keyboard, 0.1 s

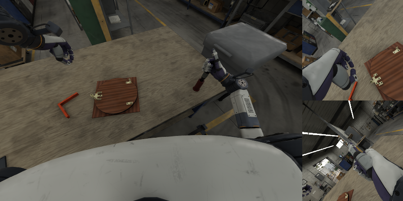R 269 377 449, -99 -10 9, 10 -17 98, 0, tips 67 94 80, 22 35 63, 5 32 58, -12 28 54, -27 35 66. L -359 311 380, 0 100 0, 13 0 -99, 0, tips 18 -37 107, 19 -57 108, 6 -43 74, -10 -41 66, -21 -39 60. Base. Camera 603, 0 87 50, 100 0 0

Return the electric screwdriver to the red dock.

R> f2
